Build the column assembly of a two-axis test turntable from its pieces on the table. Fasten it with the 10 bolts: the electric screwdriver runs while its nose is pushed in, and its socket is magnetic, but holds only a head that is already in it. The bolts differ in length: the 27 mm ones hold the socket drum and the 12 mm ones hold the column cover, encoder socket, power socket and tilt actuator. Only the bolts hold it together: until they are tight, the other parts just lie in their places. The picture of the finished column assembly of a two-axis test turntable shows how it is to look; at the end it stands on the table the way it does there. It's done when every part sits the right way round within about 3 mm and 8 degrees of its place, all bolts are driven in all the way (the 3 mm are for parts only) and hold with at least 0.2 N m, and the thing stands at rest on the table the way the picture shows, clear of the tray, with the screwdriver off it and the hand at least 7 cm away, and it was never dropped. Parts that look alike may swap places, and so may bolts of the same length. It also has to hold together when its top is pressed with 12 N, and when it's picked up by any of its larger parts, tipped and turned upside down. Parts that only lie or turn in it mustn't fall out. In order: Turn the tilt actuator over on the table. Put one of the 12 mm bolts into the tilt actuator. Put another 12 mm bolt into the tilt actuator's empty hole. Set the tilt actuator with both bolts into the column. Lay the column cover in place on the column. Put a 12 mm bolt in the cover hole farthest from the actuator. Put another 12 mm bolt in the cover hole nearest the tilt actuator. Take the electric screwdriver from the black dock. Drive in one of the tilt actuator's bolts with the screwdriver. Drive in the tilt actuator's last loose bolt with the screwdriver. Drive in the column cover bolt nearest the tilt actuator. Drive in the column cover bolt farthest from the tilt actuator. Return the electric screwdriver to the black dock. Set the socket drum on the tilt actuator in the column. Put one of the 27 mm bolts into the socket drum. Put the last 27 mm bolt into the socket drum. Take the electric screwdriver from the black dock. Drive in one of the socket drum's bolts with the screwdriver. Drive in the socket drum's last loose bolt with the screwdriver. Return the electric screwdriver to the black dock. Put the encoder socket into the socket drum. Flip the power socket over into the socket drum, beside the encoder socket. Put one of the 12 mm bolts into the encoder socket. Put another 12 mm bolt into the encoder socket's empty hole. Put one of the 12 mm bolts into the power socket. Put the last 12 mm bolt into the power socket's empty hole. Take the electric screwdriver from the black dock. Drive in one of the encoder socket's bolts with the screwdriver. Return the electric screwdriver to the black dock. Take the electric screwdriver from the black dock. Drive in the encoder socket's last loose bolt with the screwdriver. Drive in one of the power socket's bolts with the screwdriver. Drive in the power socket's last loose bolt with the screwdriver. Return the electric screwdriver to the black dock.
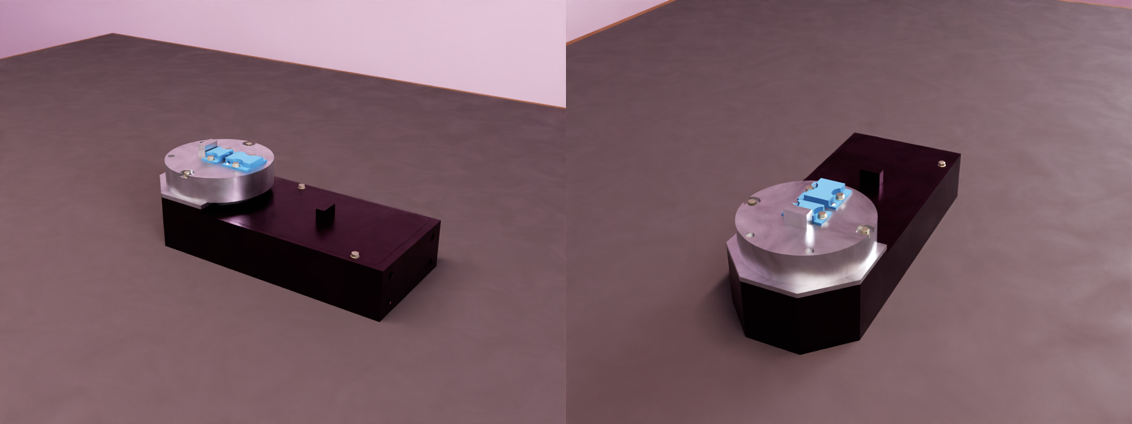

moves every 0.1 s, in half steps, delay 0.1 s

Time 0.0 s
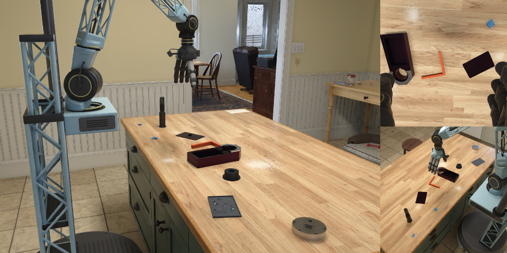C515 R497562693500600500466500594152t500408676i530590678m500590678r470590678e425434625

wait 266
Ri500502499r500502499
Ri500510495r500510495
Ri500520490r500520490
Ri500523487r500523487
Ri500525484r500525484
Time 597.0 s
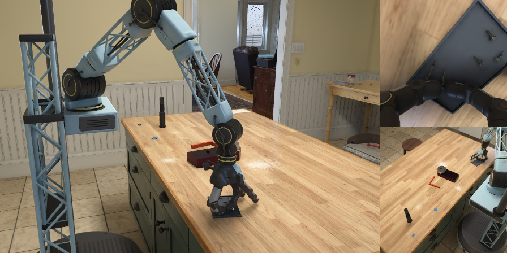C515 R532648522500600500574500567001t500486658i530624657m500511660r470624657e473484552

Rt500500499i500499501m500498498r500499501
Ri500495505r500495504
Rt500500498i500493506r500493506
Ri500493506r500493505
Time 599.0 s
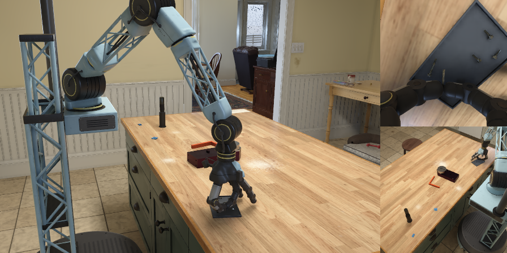C515 R532646522500600500574500567000t500487658i530613666m500510660r470613666e471482552

hold
hold
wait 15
Rm500499500
hold
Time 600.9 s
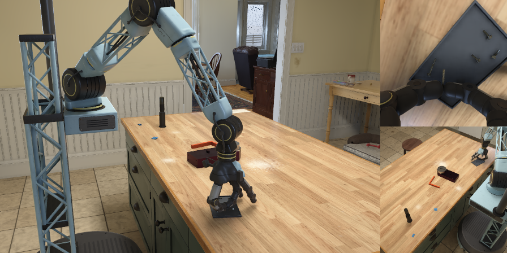C515 R532646522500600500574500567000t500487658i530613666m500510660r470613666e471482552

hold
hold
Rm500498499
hold
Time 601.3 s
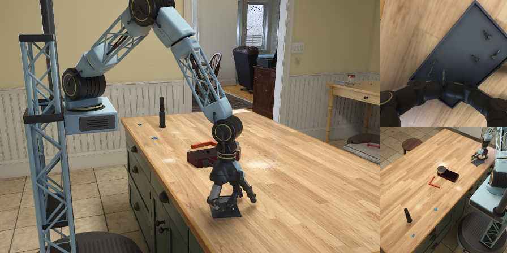C515 R532646522500600500574500567000t500487658i530613666m500510660r470613666e471482552

hold
hold
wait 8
R500496500t500502499i500499501r500499501
R499492503500502500500i500498501m500497499r500497502
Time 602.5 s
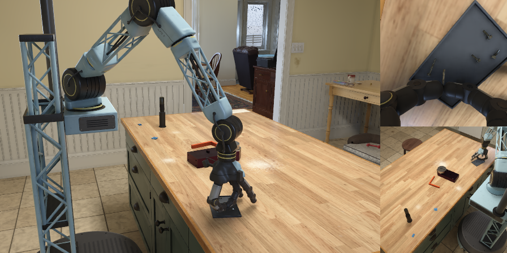C515 R532646522500600500574500567000t500487658i530613666m500510660r470613666e471482552

R501486513498506501500i500497502r500496502
R503482531498514501500i500497502r500496502
R508480551497522499500i500498501
R509478567496530498500i500498501r500499501
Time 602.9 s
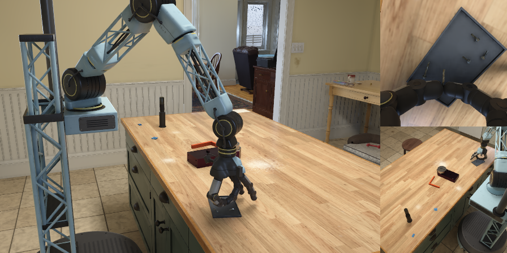C515 R532643526500600499579500562000t500487658i530610668m500510660r470609668e472480555

R512474580496538498500
R513476586497544499500
R515478585494548499500
R514480583493552500500
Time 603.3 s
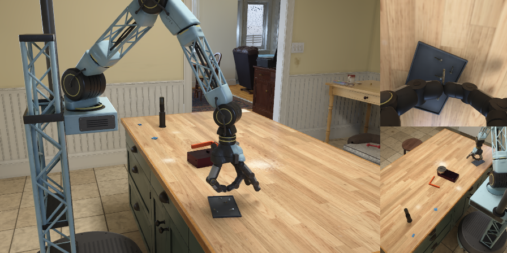C515 R535638543501600496593500537000t500487658i530608669m500510660r470609669e475473571

R512482577493556500500
R511484568493560500500
R513484563494560501500
R511484564494560501500
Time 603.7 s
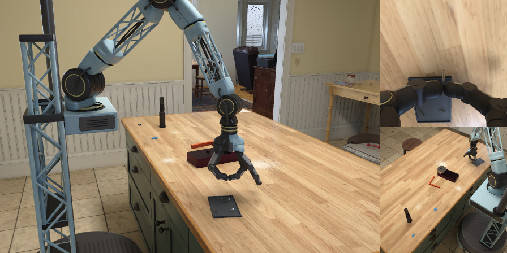C515 R537634558499600491600500495000t500487658i530608669m500510660r470608669e481469593

R511486564492562503500
R511486564493562504500
R514486564493562504500
R513486563493564504500
